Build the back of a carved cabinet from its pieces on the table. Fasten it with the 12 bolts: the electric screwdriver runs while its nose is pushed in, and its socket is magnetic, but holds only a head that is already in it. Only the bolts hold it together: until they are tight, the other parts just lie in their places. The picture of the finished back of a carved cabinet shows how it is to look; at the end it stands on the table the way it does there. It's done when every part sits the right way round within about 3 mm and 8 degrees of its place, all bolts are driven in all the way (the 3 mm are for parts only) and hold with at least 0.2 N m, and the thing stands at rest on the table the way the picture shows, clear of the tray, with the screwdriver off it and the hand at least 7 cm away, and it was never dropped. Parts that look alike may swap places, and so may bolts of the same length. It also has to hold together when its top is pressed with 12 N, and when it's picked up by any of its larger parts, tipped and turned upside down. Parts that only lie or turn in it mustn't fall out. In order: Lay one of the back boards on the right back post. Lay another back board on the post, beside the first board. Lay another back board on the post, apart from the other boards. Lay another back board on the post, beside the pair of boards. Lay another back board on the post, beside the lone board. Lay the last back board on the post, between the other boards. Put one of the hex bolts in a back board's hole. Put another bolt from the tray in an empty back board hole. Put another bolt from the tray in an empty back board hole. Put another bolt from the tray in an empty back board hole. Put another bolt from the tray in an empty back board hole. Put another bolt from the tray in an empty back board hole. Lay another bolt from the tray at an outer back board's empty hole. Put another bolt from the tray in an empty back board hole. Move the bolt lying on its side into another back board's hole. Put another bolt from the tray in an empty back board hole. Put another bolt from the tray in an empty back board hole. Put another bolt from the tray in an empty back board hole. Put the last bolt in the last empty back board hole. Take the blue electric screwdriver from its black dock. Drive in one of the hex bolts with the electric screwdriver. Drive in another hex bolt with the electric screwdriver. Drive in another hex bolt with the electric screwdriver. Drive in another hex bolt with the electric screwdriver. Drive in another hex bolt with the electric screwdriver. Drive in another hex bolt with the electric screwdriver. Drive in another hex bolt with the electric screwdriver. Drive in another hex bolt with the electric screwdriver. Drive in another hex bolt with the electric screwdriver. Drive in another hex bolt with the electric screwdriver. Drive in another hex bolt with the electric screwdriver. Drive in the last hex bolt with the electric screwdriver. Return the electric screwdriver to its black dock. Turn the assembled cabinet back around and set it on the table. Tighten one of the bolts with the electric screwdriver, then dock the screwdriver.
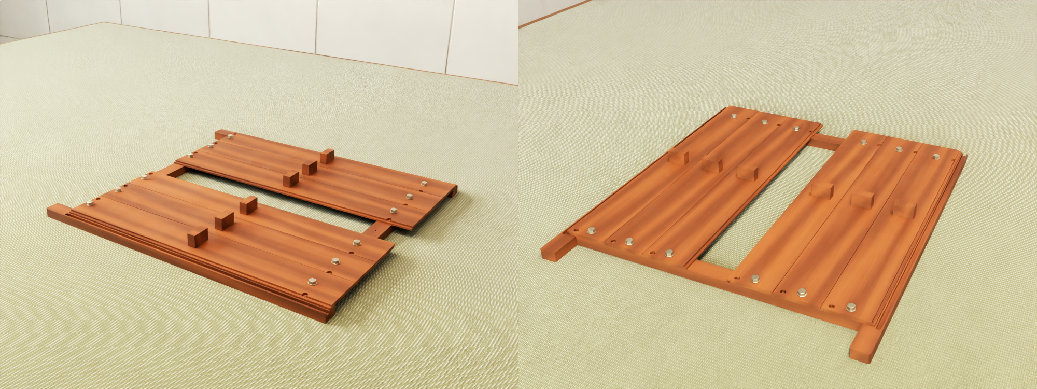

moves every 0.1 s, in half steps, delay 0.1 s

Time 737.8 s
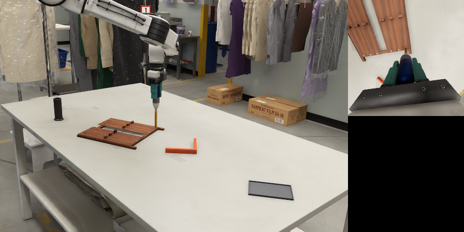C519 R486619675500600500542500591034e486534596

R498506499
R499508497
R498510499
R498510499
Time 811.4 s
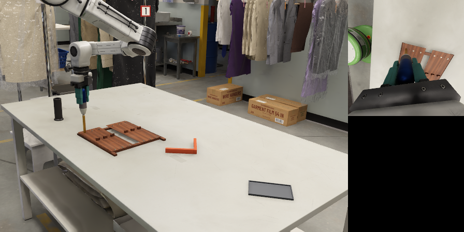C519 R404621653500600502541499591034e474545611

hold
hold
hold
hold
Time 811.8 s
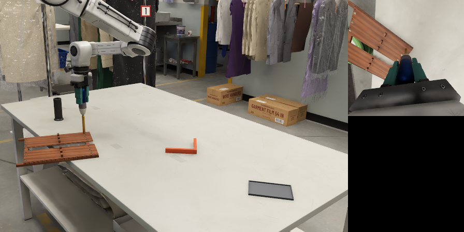C519 R403621652499600498541502591034e474545612

hold
R503506504
R503504504
R504502502504502502500
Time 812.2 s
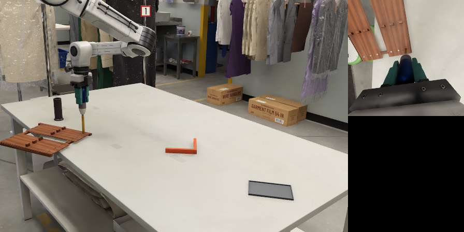C519 R403621652500600498542502591034e474545612

R512502499503502506500
R519500499502500513500
R531502500499500524500e529502436
R544506502496500534500
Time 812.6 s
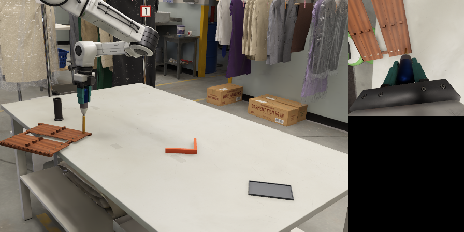C519 R408621652488599498542506591034e478545603

R548510503498500539500
R551512502498500539500
R542510502498500530500
R530504502498500521500
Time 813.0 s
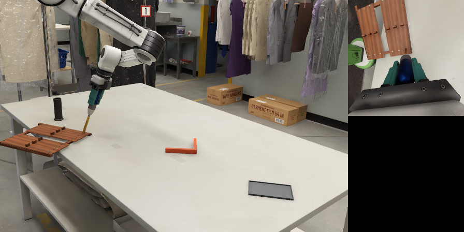C519 R417622653462593496538519590034e482546589

R515492501500500509500
R504484500500500500500
R488478498502500488500
R474474498501500476500
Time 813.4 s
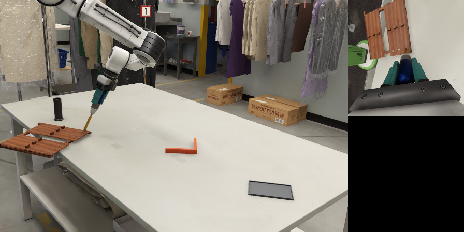C519 R419621653458591496538521590034e482547585

R463474497501500467500e503474560
R459476497503500463500
R462480496503500463500
R466486496503500468500
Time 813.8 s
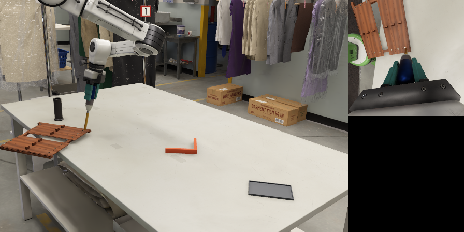C519 R411616652482598498541509591034e483542597

R474492498503500477500
R483496498502500483500
R489500499
R494502499500500496500
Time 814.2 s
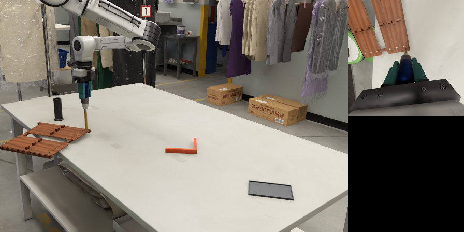C519 R407615652499600500542500591034e478540610

R498502499
R500502500
R500500500
hold
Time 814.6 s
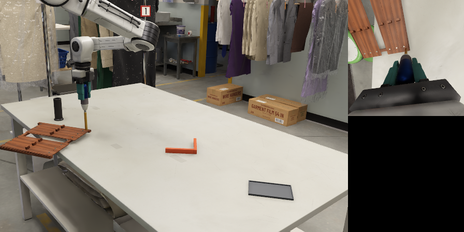C519 R406616652500600500542500591034e477540612

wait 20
R493492496
R481486493
R463472485
R446460479
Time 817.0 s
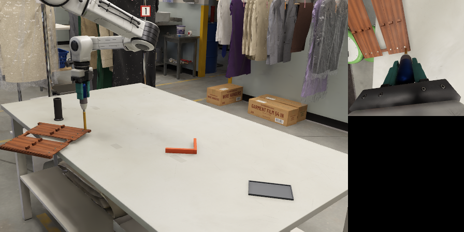C519 R403614651500600500542500591034e475540614

R432452471
R423450467e455516547
R416458463
R410468460
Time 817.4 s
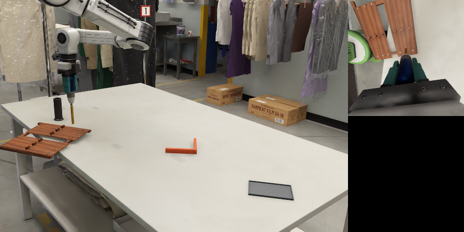C519 R391605645500600500542500591034e470542621

R408478461
R406488460
R405500457e409516559
R405508457
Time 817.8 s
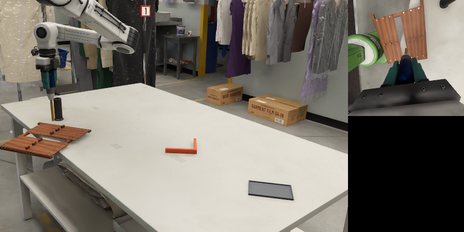C519 R368601635501600500542500591034e448548637

R408520459
R413528459
R419532465
R425534470
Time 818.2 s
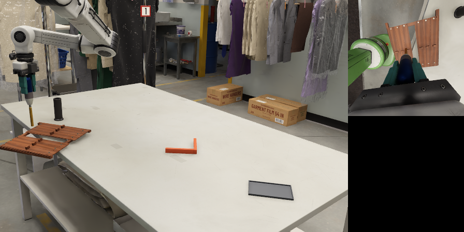C519 R349606627501600500542500591034e427555642

R441532474
R455528479
R470522484
R480516490
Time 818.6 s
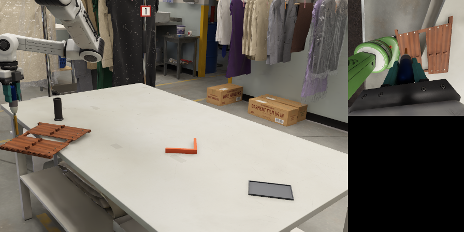C519 R338612622501600500542500591034e418559642

R488510494
R492504498
R496502498
hold
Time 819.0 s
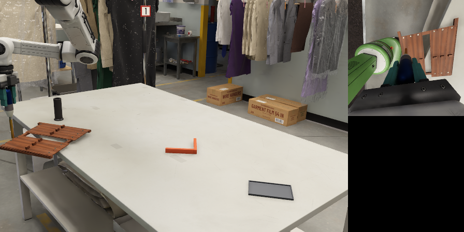C519 R335615620501600500542500591034e415560641

hold
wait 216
R500496500
R500492500
R499482502
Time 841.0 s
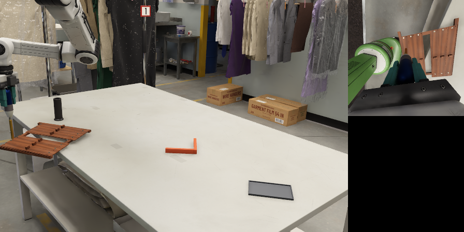C519 R335616620500600500542500591034e415560641

R502460510500496500500
R504438522500492500500e499458536
R510430541500486500500e505432550
R514432559500480500500
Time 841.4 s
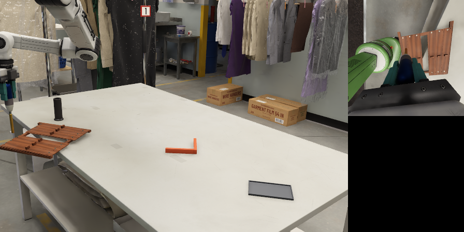C519 R335608623500600500539500592034e414556645

R521438572500474500500
R524448580500472500500
R525458587500470500500
R526464593500468500500
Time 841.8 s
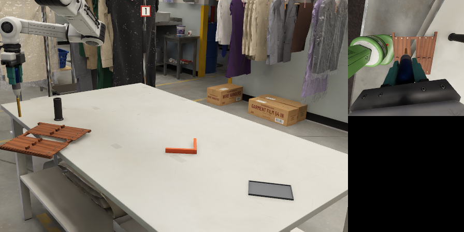C519 R340594640500600500519500598034e422539654

R526468597500466500500
R527472600500466500500
R528476598500466500500e524466506
R529480596500466500500
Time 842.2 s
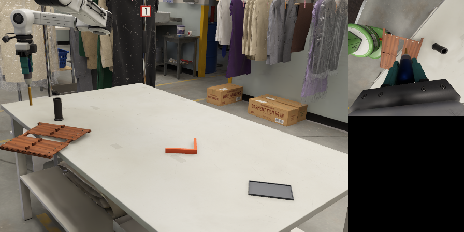C519 R345588661500600500494500600034e428529656

R529484596502466501500
R529486596502466501500
R527490595501466498500
R524496596501466498500
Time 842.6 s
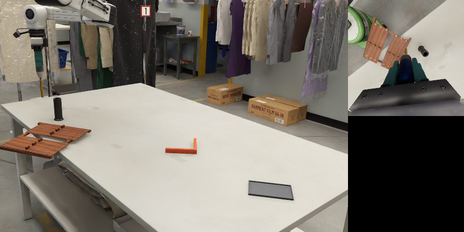C519 R352585682500600500469500595034e430523658

R525502594502466501500
R525512587502468501500
R520532566502474501500
R514550543500484500500
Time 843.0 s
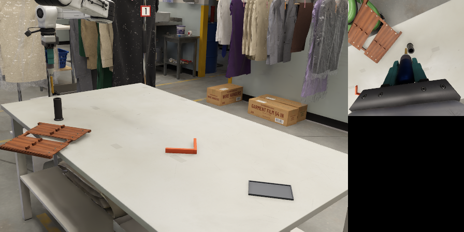C519 R357587702500600500447500585034e427521659

R510562521501492498500
R502566505
R498562499
R501556498
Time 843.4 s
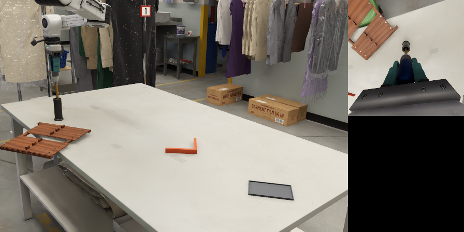C519 R358601706500600500443500582034e423527658

R501550498e491534491
R499546497
R501542498
R501536498
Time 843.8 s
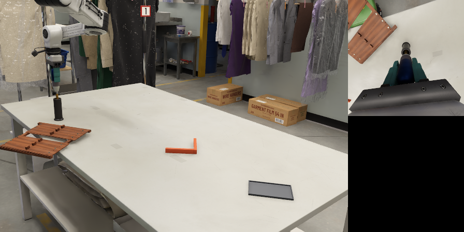C519 R358611706500600500443500582034e422533657

R501530498
R500524500
R502516501
R500512500
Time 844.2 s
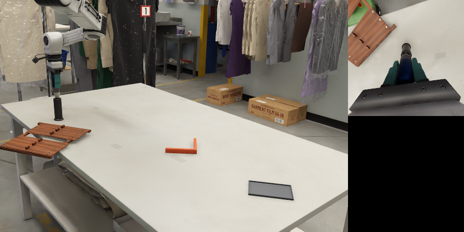C519 R358619706500600500443500582034e420536655

R500510500
R500508500
R500504500
R498502499
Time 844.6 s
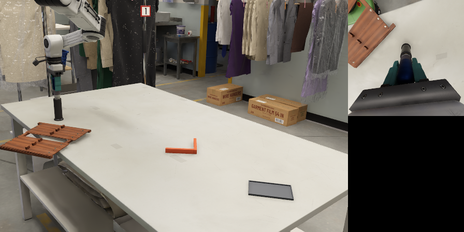C519 R359621706500600500443500582034e419537655

hold
R500498500
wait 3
R500500500500500500520
hold
hold
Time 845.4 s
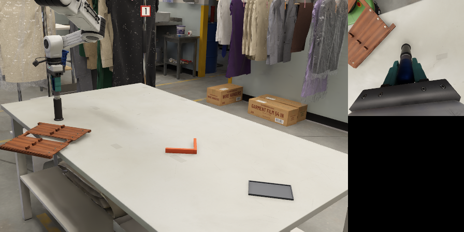C519 R358622706500600500443500582034e419537655

hold
hold
hold
hold
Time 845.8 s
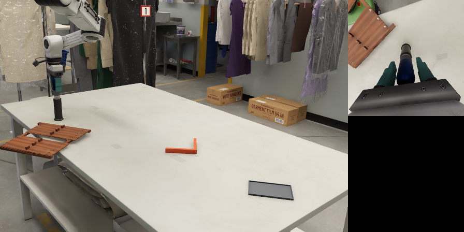C519 R358622706500600500443500582054e419537655

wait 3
R500498500
R501490498
R501480498
R501464498
R500448500
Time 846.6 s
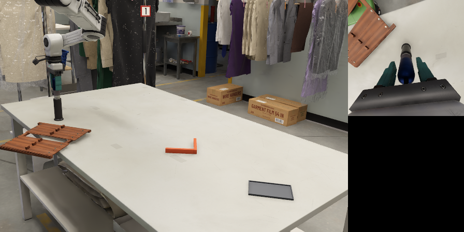C519 R358619705500600500443500582054e420537655

R500432500
R500426500
R499432502
R499444502
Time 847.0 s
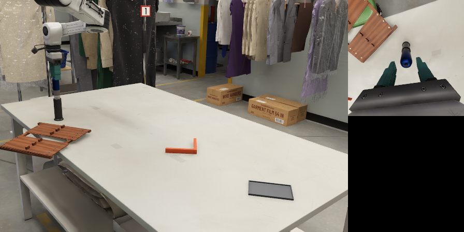C519 R359604706500600501443500582054e423530657

R500460500
R500474500
hold
R498496499
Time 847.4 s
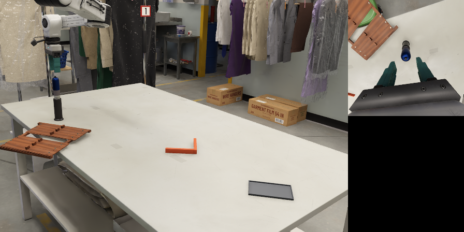C519 R359597706500600500443500582054e425525658

hold
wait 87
R500500496500498500500
R500500487500496500500
R501504471500494500472
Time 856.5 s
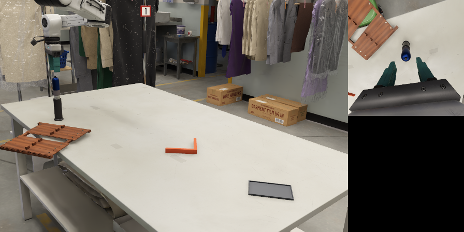C519 R358597705500600500442500581054e425525658

R503510454501492498500
R504520437499488497500
R501528420499484497500e527524483
R500536410500482496500
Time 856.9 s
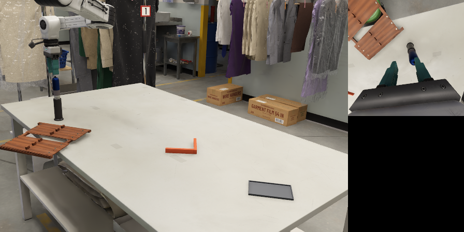C519 R359600694501600500436501577037e431528656

R498538409502482496500
R500544410502482496500
R501546411500482496500
R502548413500482496500
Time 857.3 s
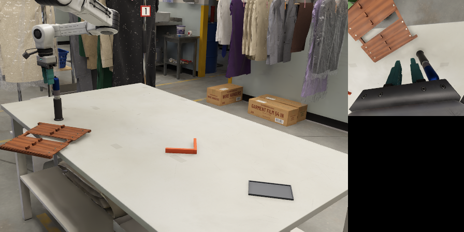C519 R359609674504600502426501567026e435533652

R501546415499484497500e504532484
R500548417499484497500
R500554417502484496500
R499556416502484496500
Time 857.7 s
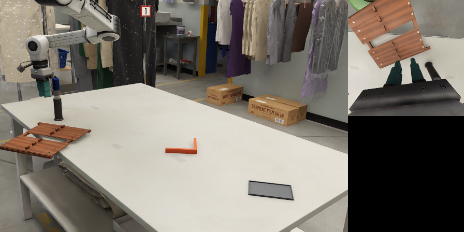C519 R359618658506600503419503559026e435538650

R500558414501484498500
R500562417501484498500
R499566423502484496500e482544479
R498564434501486498500
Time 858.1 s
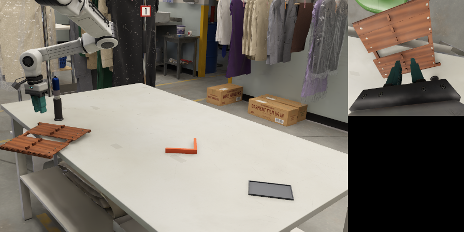C519 R359633638508600505412504547026e431548646

R501556446501490498500
R503542463501494498500
R502528479
R501518489500498500500
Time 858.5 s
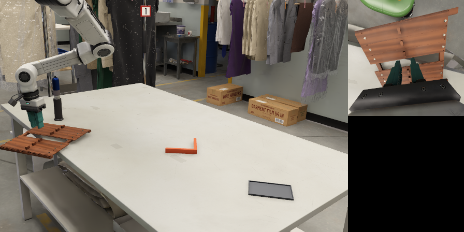C519 R359643628509599507409505541026e429553643

hold
hold
hold
hold
hold
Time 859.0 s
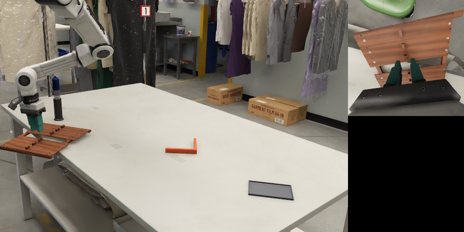C519 R359646627508599507409505541026e428554642

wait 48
R500500500
R502504501
R502510501500500500496
R502516501
R502522501
